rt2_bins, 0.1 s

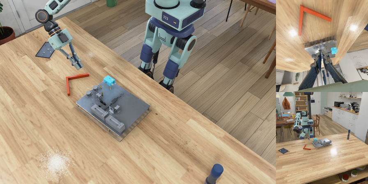R 629 -56 922, -7 67 -74, -99 -11 0, 7. Base. Camera 1038 819 1765, -45 -48 -75, -72 69 0

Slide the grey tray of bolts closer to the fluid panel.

0 128 128 128 128 128 128 239 127 114 128
